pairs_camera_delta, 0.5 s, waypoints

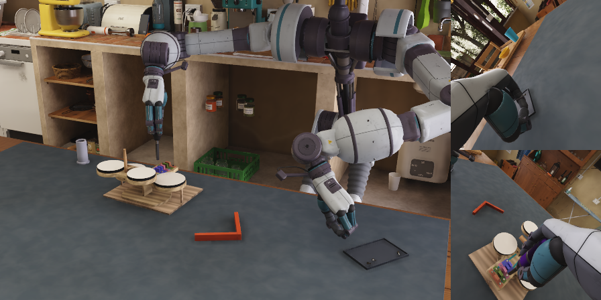R -226 -76 1750, -1 93 38, -10 38 -92, 25, tips 22 36 153, 34 81 154, 9 82 154. L 314 230 1430, 23 88 40, -50 -25 83, 0, tips 24 -50 133, 28 -66 135, 9 -54 84. Base. Camera 1547, 0 -93 -37

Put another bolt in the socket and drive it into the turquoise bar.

R: position x=+0 y=-1 z=+0 rotation rx=-0.1 ry=+0.0 rz=+0.0 grip=-15 thumb thumb_x=+2 thumb_y=+27 thumb_z=-9 index index_x=-2 index_y=-11 index_z=-3 middle middle_x=-1 middle_y=-15 middle_z=-6 | L: position x=-33 y=-29 z=+3 rotation rx=+2.1 ry=+20.5 rz=-1.5 thumb thumb_x=+1 thumb_y=-1 thumb_z=+0 index index_x=+0 index_y=+2 index_z=-1 middle middle_x=+0 middle_y=+0 middle_z=+0 | base forward=+0 left=+0 turn_left=+0.0
